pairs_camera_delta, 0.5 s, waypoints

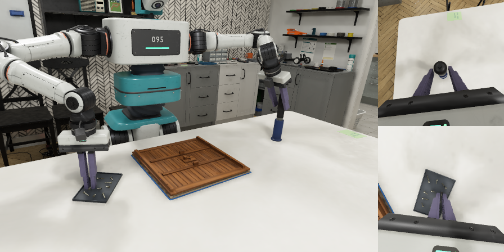R -296 173 773, -3 93 35, -99 2 -15, 8. L 398 -91 1121, 39 73 56, 54 31 -78, 48. Base. Camera 457, 3 -94 -35

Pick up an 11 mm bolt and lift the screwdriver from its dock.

R: position x=+0 y=+0 z=+0 grip=-8 | L: position x=+12 y=+4 z=+10 rotation rx=+0.7 ry=+0.1 rz=+0.0 | base forward=+0 left=+0 turn_left=+0.0
